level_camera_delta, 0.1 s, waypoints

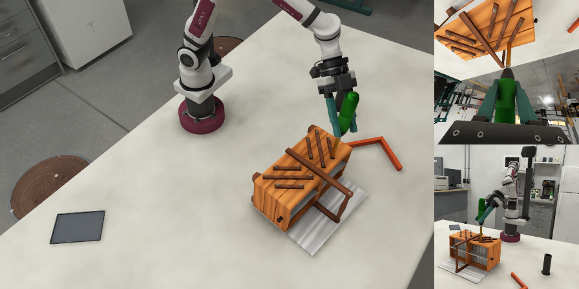R 277 640 549, 19 74 -65, 96 0 28, 32. Camera 921, -5 78 63, 100 6 0

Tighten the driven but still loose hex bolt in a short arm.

R500502499500500500469
